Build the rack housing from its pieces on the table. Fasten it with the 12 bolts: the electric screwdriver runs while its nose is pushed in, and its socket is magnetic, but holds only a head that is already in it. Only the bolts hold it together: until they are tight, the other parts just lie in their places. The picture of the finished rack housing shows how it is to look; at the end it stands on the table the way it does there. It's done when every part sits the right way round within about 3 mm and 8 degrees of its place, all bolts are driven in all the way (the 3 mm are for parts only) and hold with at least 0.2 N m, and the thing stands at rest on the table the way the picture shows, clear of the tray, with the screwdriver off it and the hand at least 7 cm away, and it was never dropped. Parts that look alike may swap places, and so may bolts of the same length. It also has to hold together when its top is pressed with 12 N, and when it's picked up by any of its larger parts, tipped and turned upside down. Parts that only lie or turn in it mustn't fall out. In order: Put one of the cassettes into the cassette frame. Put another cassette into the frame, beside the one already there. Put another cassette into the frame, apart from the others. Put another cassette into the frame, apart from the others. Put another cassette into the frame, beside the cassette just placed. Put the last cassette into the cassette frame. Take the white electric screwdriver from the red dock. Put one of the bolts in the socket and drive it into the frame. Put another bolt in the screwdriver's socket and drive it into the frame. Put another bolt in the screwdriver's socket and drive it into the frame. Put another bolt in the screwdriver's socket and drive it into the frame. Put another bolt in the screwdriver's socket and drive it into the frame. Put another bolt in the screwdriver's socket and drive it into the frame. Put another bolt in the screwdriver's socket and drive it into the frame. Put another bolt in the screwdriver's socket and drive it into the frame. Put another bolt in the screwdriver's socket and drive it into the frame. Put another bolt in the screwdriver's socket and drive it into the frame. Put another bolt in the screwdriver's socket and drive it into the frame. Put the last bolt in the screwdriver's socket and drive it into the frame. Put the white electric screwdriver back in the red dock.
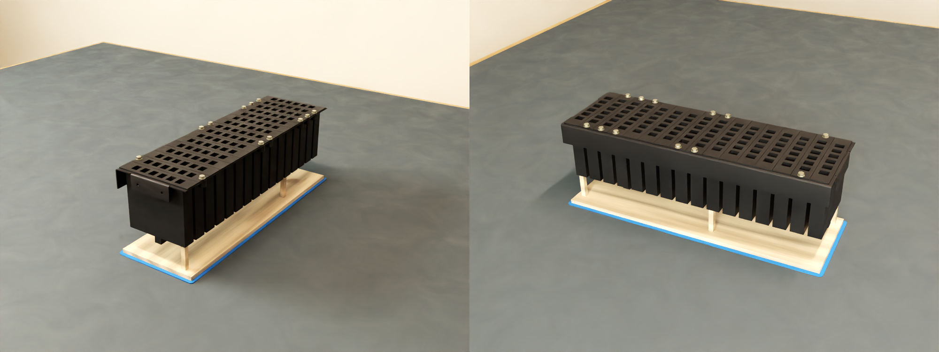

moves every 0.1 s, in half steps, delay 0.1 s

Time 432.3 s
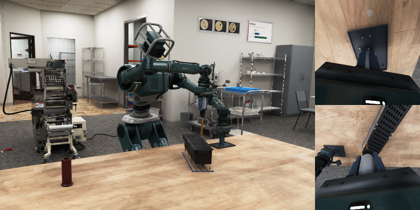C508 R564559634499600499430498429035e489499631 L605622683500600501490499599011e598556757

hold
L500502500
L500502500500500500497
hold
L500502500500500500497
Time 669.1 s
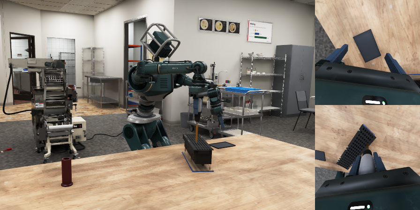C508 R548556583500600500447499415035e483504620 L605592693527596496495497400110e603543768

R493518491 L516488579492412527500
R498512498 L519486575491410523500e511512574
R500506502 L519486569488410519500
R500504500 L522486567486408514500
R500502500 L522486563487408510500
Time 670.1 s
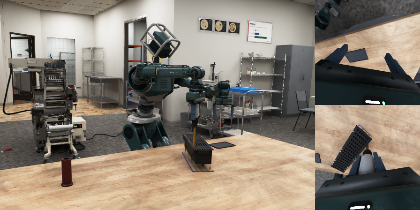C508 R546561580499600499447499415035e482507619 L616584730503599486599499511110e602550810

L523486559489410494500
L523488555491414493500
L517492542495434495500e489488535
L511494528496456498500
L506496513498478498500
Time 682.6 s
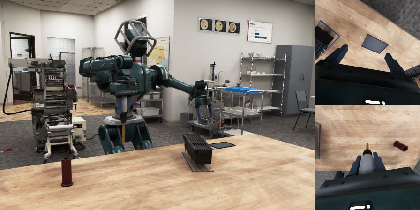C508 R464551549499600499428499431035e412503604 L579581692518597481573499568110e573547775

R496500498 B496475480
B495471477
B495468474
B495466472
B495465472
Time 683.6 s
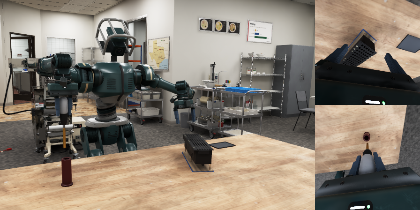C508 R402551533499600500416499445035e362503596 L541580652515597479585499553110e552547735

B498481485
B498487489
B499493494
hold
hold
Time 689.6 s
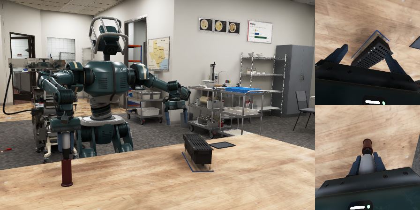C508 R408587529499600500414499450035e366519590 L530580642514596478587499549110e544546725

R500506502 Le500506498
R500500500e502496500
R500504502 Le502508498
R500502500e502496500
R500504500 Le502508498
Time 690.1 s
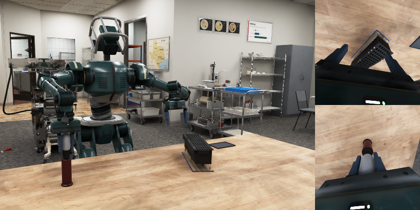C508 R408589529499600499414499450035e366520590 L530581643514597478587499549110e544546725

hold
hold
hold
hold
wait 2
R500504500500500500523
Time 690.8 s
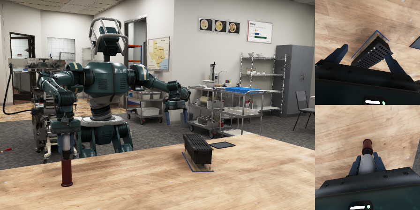C508 R408589529499600500414499450035e367520590 L530580643514596478587499549110e544547725

hold
hold
hold
hold
hold
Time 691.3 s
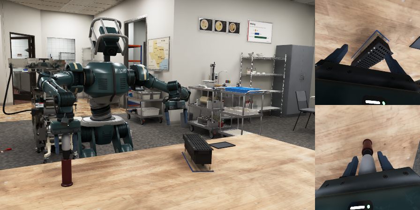C508 R408589529499600500414499450058e367520590 L530580643514597478587499549110e544547725

R500498500
R500488500e502488500
R500474500 Le500500500
R500454500e498476502
R500438500 Le500508498
R500420498e498462502
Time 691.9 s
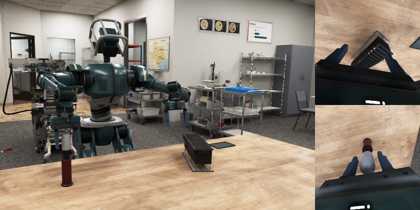C508 R408582529499600499414499450058e366517590 L530581643514597478587499549110e545548725

R500424500
R498434500
R500436498
R500454500
R500474500
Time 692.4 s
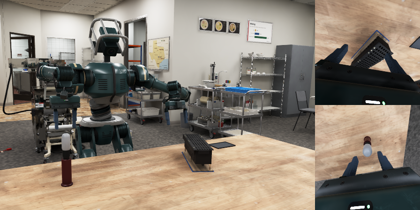C508 R408562529499600499414499450058e366508591 L530580643514597478587499549110e544547725

hold
hold
hold
hold
hold
R500500500
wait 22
L500498502
L497486506
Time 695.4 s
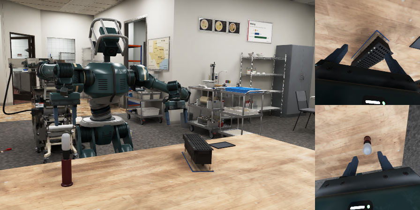C508 R408560529499600499414499450058e366507591 L530580643514597478587499549110e544547725

L495470509
L490450517
L487440523
L488448519
L492466513
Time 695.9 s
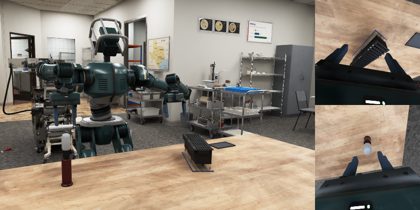C508 R408560529499600499414499450058e366507591 L528569647514596477587499549110e546544725

L497484506
hold
hold
hold
hold
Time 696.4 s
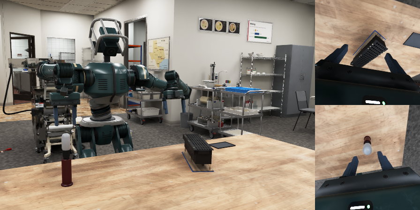C508 R408560529499600500414499450058e366507591 L527566648514596478587499549110e546542725

hold
hold
hold
hold
hold
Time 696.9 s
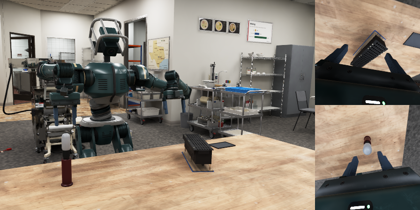C508 R408560529499600499414499450058e366507591 L527566648514597478587499549110e546542725

done
